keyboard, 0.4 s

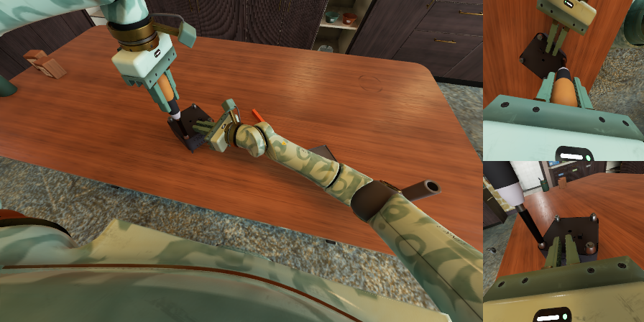R -135 387 346, -86 26 44, 45 -1 89, 10. L -172 260 314, 1 100 0, -25 1 -97, 34. Base. Head 14 60. Camera 481, 0 87 50, 100 0 0

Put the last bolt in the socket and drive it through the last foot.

L> x34
